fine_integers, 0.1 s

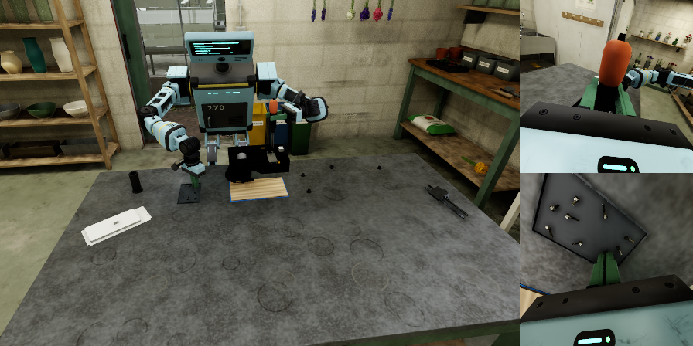R 607 -162 775, 0 0 -100, -69 -72 0, 2. L 616 190 1104, 34 -94 0, -94 -34 0, 29. Base. Camera 1807 -1 1593, -84 10 -54, 12 99 0
60697,-16196,77502,-29141,11692,9,230,61553,18994,110372,14589,-10189,14605,2932,0,0,0

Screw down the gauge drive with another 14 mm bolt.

60698,-16211,77401,-29148,11679,-36,0,61559,18968,110433,14583,-10187,14611,22,-2,-7,1
